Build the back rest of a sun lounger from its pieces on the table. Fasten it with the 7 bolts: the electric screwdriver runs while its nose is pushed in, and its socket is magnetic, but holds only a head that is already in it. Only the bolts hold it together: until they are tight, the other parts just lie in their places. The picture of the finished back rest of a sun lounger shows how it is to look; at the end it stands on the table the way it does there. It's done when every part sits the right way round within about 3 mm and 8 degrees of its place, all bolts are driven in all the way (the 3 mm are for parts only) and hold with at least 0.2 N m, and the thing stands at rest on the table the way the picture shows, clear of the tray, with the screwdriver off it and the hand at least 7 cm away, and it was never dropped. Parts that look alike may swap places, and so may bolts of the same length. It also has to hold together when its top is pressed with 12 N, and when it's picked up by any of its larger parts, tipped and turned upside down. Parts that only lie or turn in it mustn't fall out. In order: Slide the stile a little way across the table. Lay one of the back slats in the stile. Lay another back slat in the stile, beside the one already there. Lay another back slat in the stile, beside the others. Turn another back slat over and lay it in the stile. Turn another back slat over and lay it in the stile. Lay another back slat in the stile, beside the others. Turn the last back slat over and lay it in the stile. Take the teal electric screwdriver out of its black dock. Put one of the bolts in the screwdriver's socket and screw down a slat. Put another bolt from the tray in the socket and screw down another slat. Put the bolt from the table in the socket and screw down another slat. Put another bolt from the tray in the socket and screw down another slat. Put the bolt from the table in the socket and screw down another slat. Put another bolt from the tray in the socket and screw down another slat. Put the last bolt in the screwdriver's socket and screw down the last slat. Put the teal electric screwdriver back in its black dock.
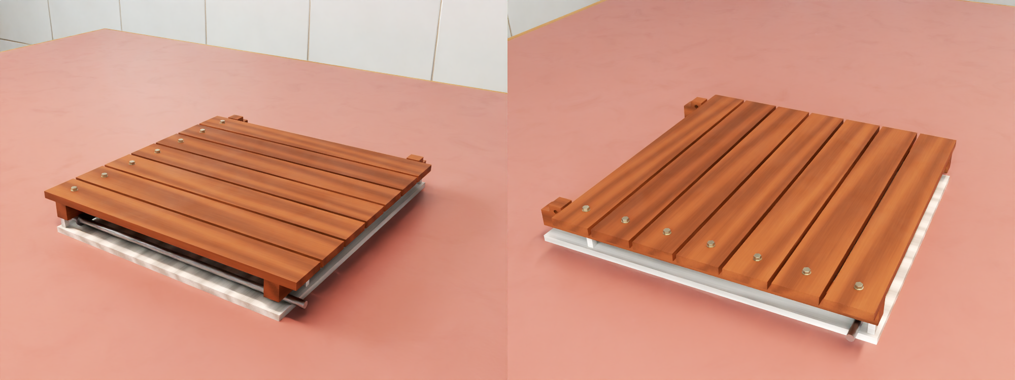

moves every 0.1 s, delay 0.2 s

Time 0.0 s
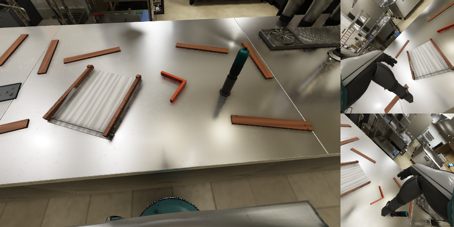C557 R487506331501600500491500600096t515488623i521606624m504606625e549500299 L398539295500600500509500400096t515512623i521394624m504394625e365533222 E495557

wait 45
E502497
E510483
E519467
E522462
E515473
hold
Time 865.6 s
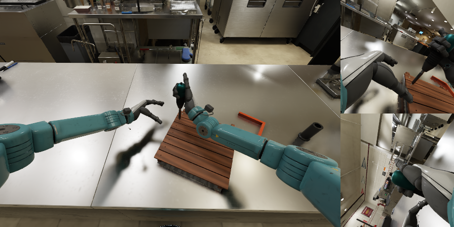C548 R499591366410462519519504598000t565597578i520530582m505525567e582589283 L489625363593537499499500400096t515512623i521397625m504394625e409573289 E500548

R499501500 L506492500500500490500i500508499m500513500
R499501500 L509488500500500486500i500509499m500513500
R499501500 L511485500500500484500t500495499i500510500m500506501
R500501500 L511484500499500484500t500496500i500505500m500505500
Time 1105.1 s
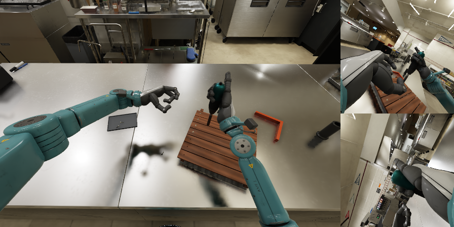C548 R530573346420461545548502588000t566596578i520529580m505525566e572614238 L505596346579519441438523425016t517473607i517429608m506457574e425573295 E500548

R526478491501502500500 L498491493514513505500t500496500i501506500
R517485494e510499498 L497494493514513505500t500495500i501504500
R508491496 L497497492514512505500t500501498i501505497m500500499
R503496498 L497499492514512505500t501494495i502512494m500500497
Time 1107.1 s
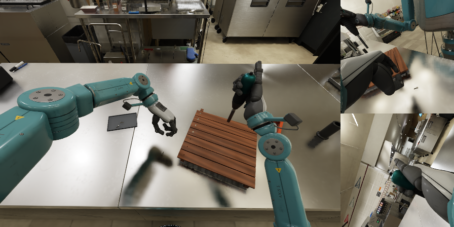C548 R544561341421460547551501586000t566596578i520529580m505525566e574615234 L495625329502594466407514534000t518464606i519442608m506457575e437559302 E500548

L499530493510509503500
L499521495507506502500
L499512497504503502500
L500505499
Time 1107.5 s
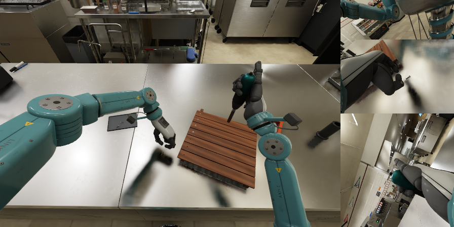C548 R544562341421460547551502586000t566596578i520529580m505525566e574614234 L494640326492598482413502549000t518464606i519442608m506457575e438563301 E500548

hold
hold
hold
hold
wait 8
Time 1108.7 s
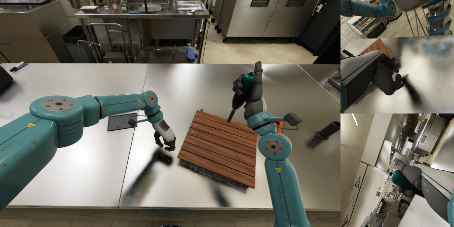C548 R544562341421460547551502586000t566596578i520529580m505525566e574614234 L494642326491598484414500551000t518464606i519442608m506457575e439564301 E500548

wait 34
L499502499
L498505498500499500500
L497509496501498499500
L497512495501498499500
L498513496
L499512497500499500500
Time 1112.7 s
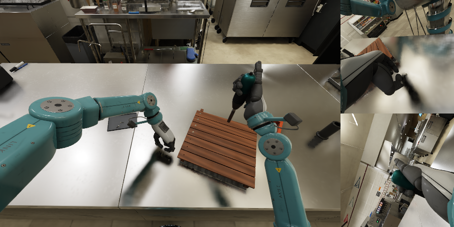C548 R544562341421460547551502586000t566596578i520529580m505525566e574614234 L493644325491598485413500549000t518464606i519442608m506457575e437565300 E500548

L500508498
L500505499
hold
hold
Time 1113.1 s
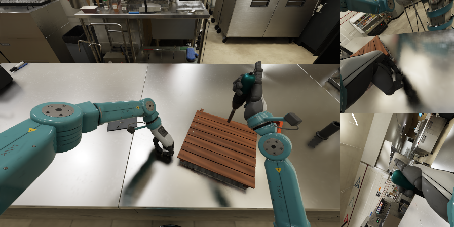C548 R544562341421460547551502586000t566596578i520529580m505525566e574614234 L493649324492599485412500548000t518464606i519442608m506457575e437568299 E500548

L500500500
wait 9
L500501500
L500502500
L500502499
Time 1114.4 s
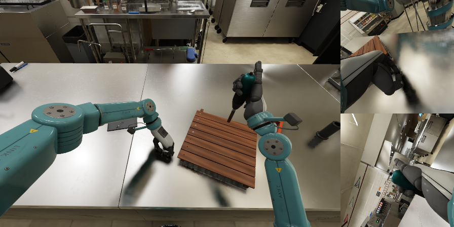C548 R544562341421460547551502586000t566596578i520529580m505525566e574614234 L493649324492599485412500548000t518464606i519442608m506457575e437568299 E500548

hold
L499501500
hold
L500501500
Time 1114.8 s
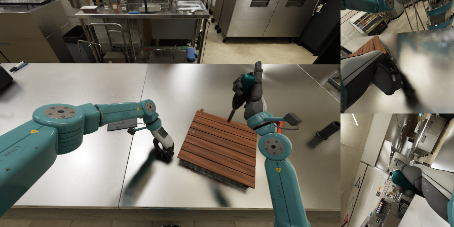C548 R544562341421460547551502586000t566596578i520529580m505525566e574614234 L493650324492599485412500548000t518464606i519442608m506457575e438569299 E500548

hold
L500502500
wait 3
Lt500499501i500501500
Lt500498499i500502499m500500499
Lt500496498i500504498m500500497
Lt501493497i501507497
Lm500500497
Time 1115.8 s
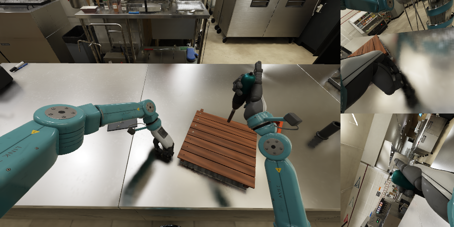C548 R544562341421460547551502586000t566596578i520529580m505525566e574614234 L493650324492599485412500548000t518463605i519444607m506457574e438569299 E500548

Lt501495498m500500497
L499501499t500495498i501505498m500500497
Lm500500497
Lt500495498m500500497
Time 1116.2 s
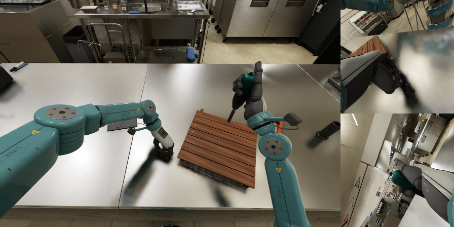C548 R544562341421460547551502586000t566596578i520529580m505525566e574614234 L493651324492599485412500548000t518460604i519446606m506457570e438569299 E500548

L500502500m500500497
Lm500500497
Lm500500497
Lm500499498
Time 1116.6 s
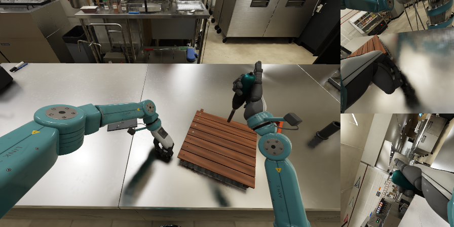C548 R544562341421460547551502586000t566596578i520529580m505525566e574614234 L493651324492599485412500548000t518460605i519447606m507457566e438569299 E500548

hold
Lm500499499
L499501500m500499499
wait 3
L500502500
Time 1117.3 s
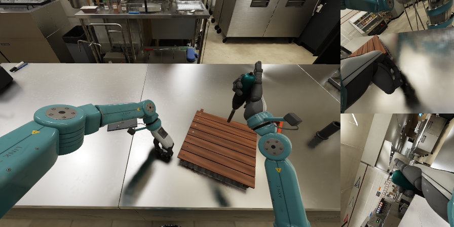C548 R544562341421460547551502586000t566596578i520529580m505525566e574614234 L493651324492599485412500548000t518460605i519447607m507455563e438569299 E500548

Li501506497
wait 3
Le496511495
hold
L499502499
hold
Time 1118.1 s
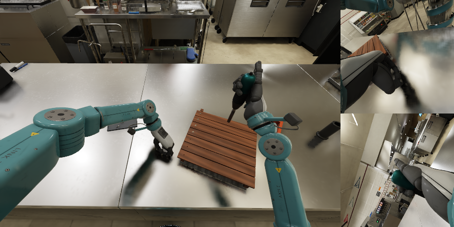C548 R544562341421460547551502586000t566596578i520529580m505525566e574614234 L493650324492599485412501548000t518460605i519447607m507455563e438571298 E500548

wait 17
L499501500
L499499500
L499495499
L499490499
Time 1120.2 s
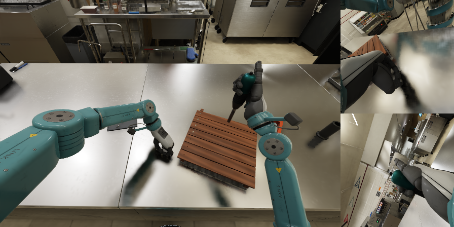C548 R544561341421460547551502586000t566596578i520529580m505525566e573614234 L493650324492599485412500548000t518460605i519447607m507455563e437572298 E500548

L499486500
R499499500 L500482500498499499500
R495498500500499499500e504499501 L500478501496497498500
R488497499500496499500 L500475502493494497500
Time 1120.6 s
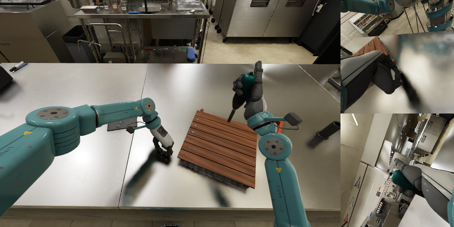C548 R544561341421460547551502586000t566596578i520529580m505525566e573614234 L492647323492599485412500548000t518460605i519447607m507455563e434569298 E500548

R479495498500493500500e508498507 L501476503491492496500
R471492498499490500500 L502479505488490495500
R464489497499488499500 L502480505487489494500
R459488495500486499500 L502481505486488494500
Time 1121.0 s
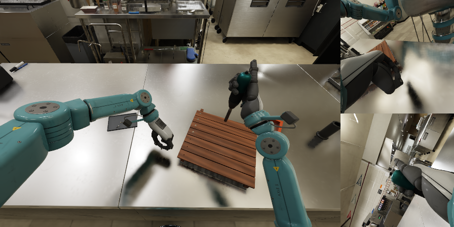C548 R539560341419460543546502589000t566596578i520529580m505525566e576614235 L493637324498597476409508541000t518460605i519447607m507455563e431566299 E500548

R457488495500485499500 L501483504486488494500
R457488496500486499500e505494525 L502484504487488494500
R457488496500486500500 L501486504487489494500
R456488496500485500500 L501488504487489494500
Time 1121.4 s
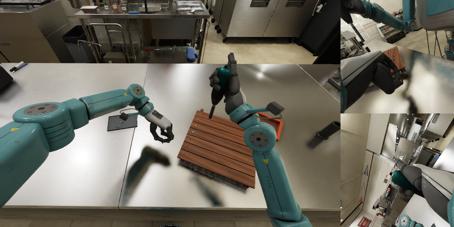C548 R525556338413460529531502595000t566596578i520529580m505525566e575613243 L494629325510591460405520524000t518460605i519447607m507455563e431567299 E500548

R455488496499485499500 L501489504487489494500
R457488496500486499500e498489531 L501488505487489494500t501494497
R461489496500488499500 L501489505487488494500
R469491497500490499500 L502491504487488494500
